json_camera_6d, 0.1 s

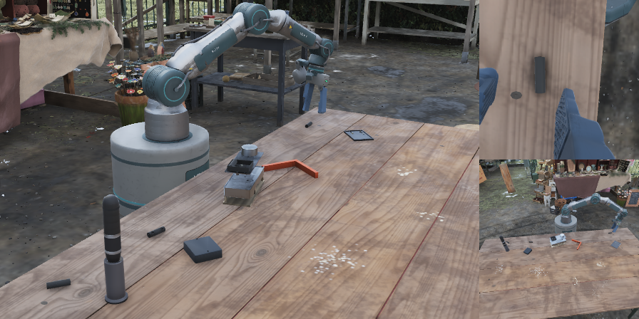R 275 -209 2420, -20 96 21, -73 -29 62, 62. Base. Camera 703, 1 -94 -34
{"arm": {"position": [0.275, -0.209, 2.420], "rotation": [-0.651, 0.029, -0.759, -0.732, -0.288, 0.617], "gripper": 0.062}, "base": [0.000, 0.000, 0.000]}

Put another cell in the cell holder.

{"arm": {"position": [0.274, -0.208, 2.423], "rotation": [-0.760, -0.047, -0.649, -0.610, -0.292, 0.736], "gripper": 0.062}, "base": [0.000, 0.000, 0.000]}
